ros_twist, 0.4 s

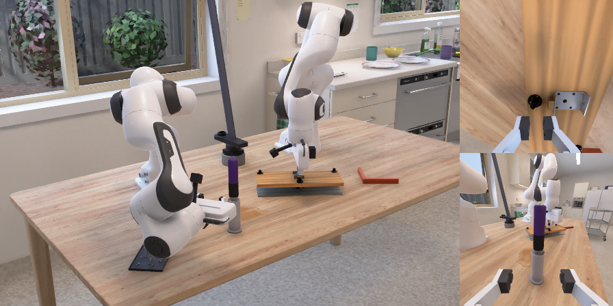R 571 -497 159, -47 88 6, 88 47 3, 58. L 436 -25 99, 0 0 -100, -81 59 0, 16. Camera 1762 -1279 768, -77 55 -31, 59 81 -2

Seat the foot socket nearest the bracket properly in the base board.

right_twist: {linear: {x: -0.035, y: 0.065, z: -0.049}, angular: {x: 0.01, y: 0.08, z: 0.00}}
right_gripper: {position: 0.058}
left_twist: {linear: {x: 0.000, y: 0.000, z: 0.000}, angular: {x: 0.00, y: 0.00, z: 0.00}}
left_gripper: {position: 0.016}
